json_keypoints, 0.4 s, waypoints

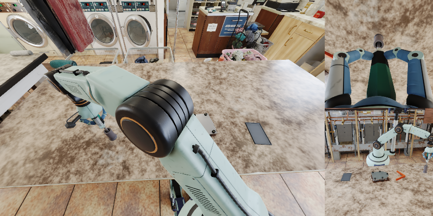R 344 500 175, -3 1 -100, 78 63 -2, 28, tips 0 -22 132, 20 9 133, -19 12 131. Base. Camera 57 207 639, 62 -3 -78, -4 -100 0
{"arm": {"points": [348.4, 498.8, 295.2, 325.6, 485.3, 175.7, 362.9, 515.6, 174.8], "thumb": [0.0, -22.1, 132.1], "index": [20.2, 9.1, 132.7], "middle": [-18.6, 11.7, 131.4]}, "base": [0.0, 0.0, 0.000]}

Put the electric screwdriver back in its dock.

{"arm": {"points": [348.3, 499.1, 285.2, 331.1, 490.2, 165.6, 357.3, 511.4, 165.0], "thumb": [0.0, -4.6, 119.6], "index": [-7.0, -4.7, 110.1], "middle": [5.2, -0.4, 111.5]}, "base": [0.0, -0.2, 0.000]}
